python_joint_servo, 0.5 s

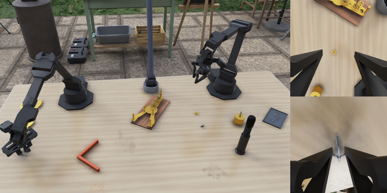R joints -18 32 85 -20 72 -61, 468 -671 19, -22 -26 -94, 77 -64 -1, 20. L joints 49 -14 106 11 77 -48, 243 203 224, -2 -26 -97, -100 10 -1, 54. Camera 1282 -183 918, -79 9 -60, 11 99 0
right.servo_j([-0.313, 0.567, 1.484, -0.346, 1.250, -1.060])
right.gripper.move(0.020)
left.servo_j([0.855, -0.245, 1.857, 0.188, 1.349, -0.840])
left.gripper.move(0.054)

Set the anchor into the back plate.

right.servo_j([-0.310, 0.580, 1.483, -0.349, 1.241, -1.054])
